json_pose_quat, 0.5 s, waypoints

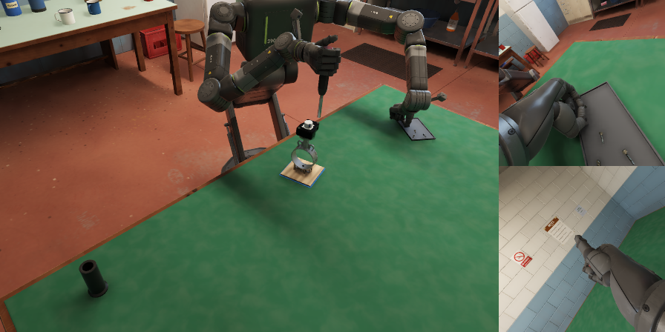R 587 -7 420, 58 81 9, 80 -58 12, 0, tips 66 95 80, 22 41 71, 5 37 68, -11 36 67, -29 47 73. L 425 418 -2, -1 20 -98, 98 -19 -5, 0, tips 18 -40 105, 19 -53 108, 7 -43 67, -10 -40 59, -21 -40 54. Base. Camera 1429 -578 835, -73 24 -64, 31 95 0
{"right": {"position": [0.587, -0.007, 0.420], "rotation": [0.296, -0.580, -0.347, -0.675], "gripper": 0.000, "thumb": [0.066, 0.095, 0.080], "index": [0.022, 0.041, 0.071], "middle": [0.005, 0.037, 0.068], "ring": [-0.011, 0.036, 0.067], "little": [-0.029, 0.047, 0.073]}, "left": {"position": [0.425, 0.418, -0.002], "rotation": [0.082, -0.768, -0.632, -0.058], "gripper": 0.000, "thumb": [0.018, -0.040, 0.105], "index": [0.019, -0.053, 0.108], "middle": [0.007, -0.043, 0.067], "ring": [-0.010, -0.040, 0.059], "little": [-0.021, -0.040, 0.054]}, "base": [0.000, 0.000, 0.000]}

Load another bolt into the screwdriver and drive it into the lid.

{"right": {"position": [0.588, -0.007, 0.420], "rotation": [0.295, -0.582, -0.348, -0.673], "thumb": [0.064, 0.096, 0.080], "index": [0.023, 0.042, 0.067], "middle": [0.005, 0.039, 0.063], "ring": [-0.011, 0.038, 0.063]}, "left": {"position": [0.425, 0.419, 0.016], "rotation": [0.083, -0.769, -0.632, -0.057], "thumb": [0.018, -0.042, 0.105], "index": [0.019, -0.051, 0.107], "middle": [0.007, -0.044, 0.066], "ring": [-0.010, -0.042, 0.058]}}
